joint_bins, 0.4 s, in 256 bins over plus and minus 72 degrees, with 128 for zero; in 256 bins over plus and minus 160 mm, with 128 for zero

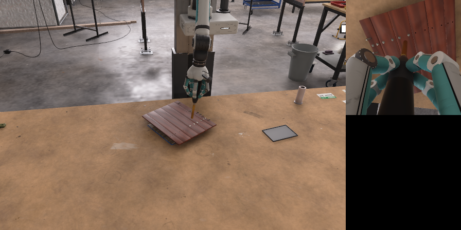R joints 12 45 97 -7 34 121, 620 -133 208, 5 -8 -100, -62 -79 3, 26, tips 0 -22 145, 18 -5 144, 10 16 144, -14 17 145, -23 -8 145. Torso joints 822. Base. Camera 1743 -397 864, -82 11 -56, 14 99 0

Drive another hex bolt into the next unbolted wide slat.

120 121 145 97 113 104 19 128 128 127 128 128 128 128 128 128 128 128 128 128 129 128 128 128 128 128
